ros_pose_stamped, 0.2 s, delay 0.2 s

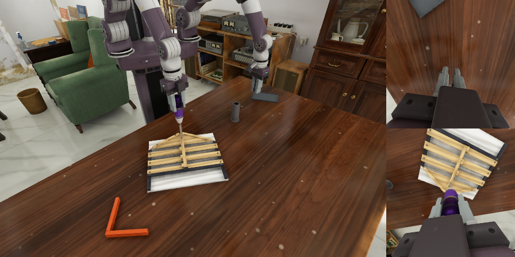R 490 -85 981, 4 2 -100, 23 -97 -1, 35. L 461 352 913, 1 0 -100, 100 4 1, 14. Base. Camera 1147 -329 1423, -71 33 -63, 46 89 -5
right_pose: {position: {x: 0.4900, y: -0.0847, z: 0.9810}, orientation: {x: -0.993, y: -0.117, z: -0.022, w: 0.006}}
right_gripper: {position: 0.0346}
left_pose: {position: {x: 0.4614, y: 0.3515, z: 0.9126}, orientation: {x: 0.691, y: 0.723, z: 0.004, w: 0.003}}
left_gripper: {position: 0.0138}
base: {forward: 0.0000, left: 0.0000, turn_left: 0.000}

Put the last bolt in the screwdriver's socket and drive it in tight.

right_pose: {position: {x: 0.4887, y: -0.0863, z: 0.9772}, orientation: {x: -0.993, y: -0.117, z: -0.022, w: 0.006}}
right_gripper: {position: 0.0000}
left_pose: {position: {x: 0.4612, y: 0.3516, z: 0.9127}, orientation: {x: 0.691, y: 0.723, z: 0.004, w: 0.003}}
